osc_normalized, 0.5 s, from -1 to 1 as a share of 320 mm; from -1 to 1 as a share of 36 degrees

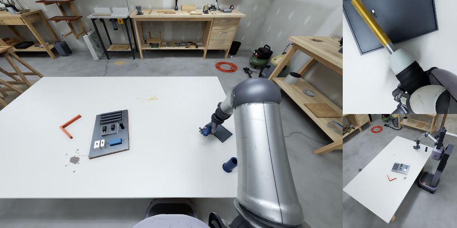R 513 -178 824, 29 73 -62, -51 -43 -75, 0, tips 14 55 98, 17 60 105, 4 32 102, -10 44 100. Base. Head 0 50. Camera 129 -2 1407, 65 0 -76, 0 -100 0

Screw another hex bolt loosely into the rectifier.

[0.001, 0.001, -0.040, -0.018, -0.036, 0.053, 1.00, 0.000, 0.000, 0.000, 0.000, 0.000, 0.000, 0.000, 0.000, 0.000, 0.000, 0.000, 0.000, 0.000, 0.000, 0.000, 0.000, 0.000]
